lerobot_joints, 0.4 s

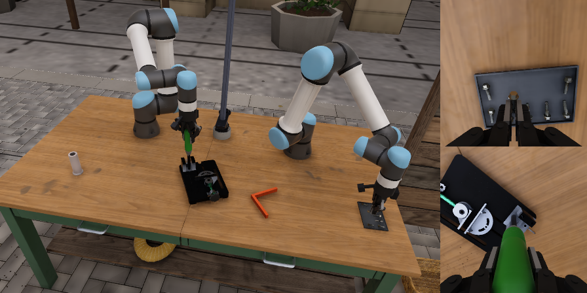R joints 30 -6 114 108 90 -125, 366 -92 221, 0 0 -100, -42 -91 0, 33. L joints -51 15 118 133 90 36, 478 719 65, 0 0 -100, -100 6 0, 4. Camera 1505 226 1048, -79 -12 -60, -18 98 3
{"right_j1.pos": 29.5, "right_j2.pos": -5.8, "right_j3.pos": 114.3, "right_j4.pos": 108.4, "right_j5.pos": 90.0, "right_j6.pos": -125.4, "right_grip.pos": 39, "left_j1.pos": -50.8, "left_j2.pos": 15.0, "left_j3.pos": 118.1, "left_j4.pos": 133.0, "left_j5.pos": 90.1, "left_j6.pos": 35.9, "left_grip.pos": 4}

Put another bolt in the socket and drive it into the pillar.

{"right_j1.pos": 29.5, "right_j2.pos": -7.1, "right_j3.pos": 112.5, "right_j4.pos": 105.7, "right_j5.pos": 90.0, "right_j6.pos": -125.4, "right_grip.pos": 28, "left_j1.pos": -49.3, "left_j2.pos": 13.8, "left_j3.pos": 117.5, "left_j4.pos": 126.8, "left_j5.pos": 88.9, "left_j6.pos": 35.0, "left_grip.pos": 0}
